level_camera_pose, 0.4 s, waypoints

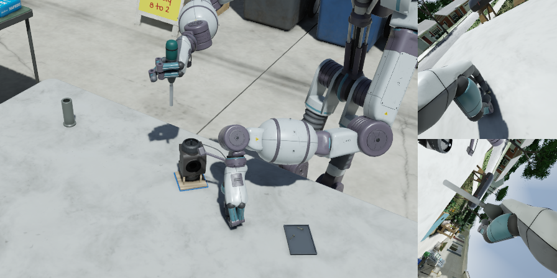R -148 737 1325, -90 2 -43, 43 -1 -91, 0, tips 47 75 129, 29 48 84, 7 47 83. L 126 1113 1091, 0 100 -1, -22 1 98, 3, tips 24 -41 133, 27 -75 135, 9 -54 93. Base. Camera 1112, 3 60 80, 100 -5 0
R463684581410502457543499409000t500500500i500500500m500500500 L532778523500600499478501598003t500500500i500500500m500500500 B500500500

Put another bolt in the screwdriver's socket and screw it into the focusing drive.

R463684581410503457543499409000t499503498i501508489m501508490 L531779522500600499478501598000t501495498i501505498m500501496
